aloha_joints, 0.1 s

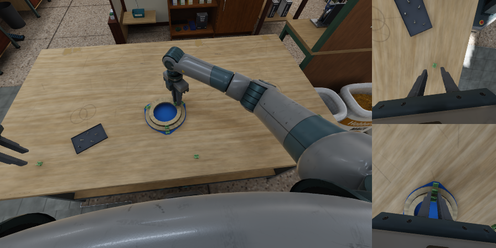R joints 57 11 -67 77 -126 96 -66, 644 -20 43, 1 0 -100, -83 -55 0, 19. L joints 44 91 -70 106 -98 65 -57, 398 614 90, 0 1 -100, -96 -27 0, 44. Torso joints 752. Camera 122 -5 700, 50 -6 -86, -11 -99 0
[0.771, 1.583, -1.221, 1.853, -1.702, 1.133, -0.998, 0.34, 1.000, 0.190, -1.177, 1.345, -2.191, 1.673, -1.151, 0.15, 0.752]

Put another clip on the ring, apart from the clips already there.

[0.771, 1.583, -1.221, 1.853, -1.702, 1.133, -0.998, 0.34, 0.997, 0.190, -1.178, 1.345, -2.192, 1.670, -1.151, 0.07, 0.752]
